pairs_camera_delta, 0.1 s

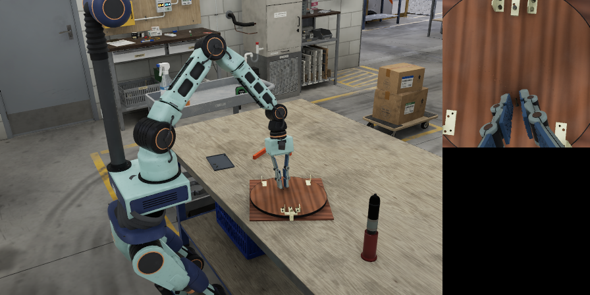R 242 138 1658, 12 97 20, -96 17 -24, 14. Base. Camera 1635, -6 -91 -41

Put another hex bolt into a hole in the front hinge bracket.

position x=-2 y=-8 z=+3 rotation rx=-15.7 ry=+2.8 rz=-3.8 | base forward=+0 left=+0 turn_left=+0.0
